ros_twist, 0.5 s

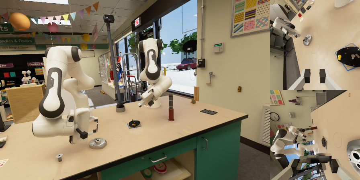R 557 -318 905, -4 98 -20, -10 -20 -97, 61. L 485 5 946, -10 -83 -54, -72 44 -54, 19. Camera 1318 -375 1227, -91 38 -18, 40 91 -7

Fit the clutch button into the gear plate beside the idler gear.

right_twist: {linear: {x: -0.028, y: 0.216, z: 0.020}, angular: {x: 0.11, y: -0.69, z: 0.87}}
right_gripper: {position: 0.052}
left_twist: {linear: {x: 0.000, y: 0.000, z: 0.000}, angular: {x: 0.00, y: 0.00, z: 0.00}}
left_gripper: {position: 0.019}
